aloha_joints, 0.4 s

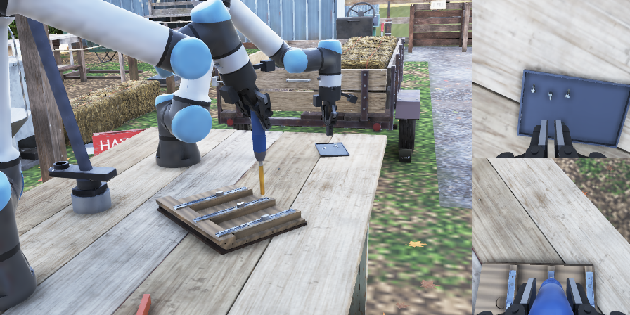R joints 35 8 108 140 82 -17, 457 59 240, 26 35 -90, 81 -59 1, 32. L joints -42 16 116 132 90 165, 528 657 70, 0 0 -100, 44 -90 0, 6. Camera 804 -1100 524, -32 90 -30, 95 32 -5
[-0.728, 0.275, 2.028, 2.303, 1.572, 2.872, 0.07, 0.608, 0.131, 1.887, 2.450, 1.436, -0.301, 0.37]

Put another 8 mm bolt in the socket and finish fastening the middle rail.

[-0.725, 0.335, 2.026, 2.360, 1.572, 2.824, 0.09, 0.608, 0.130, 1.886, 2.447, 1.436, -0.301, 0.00]
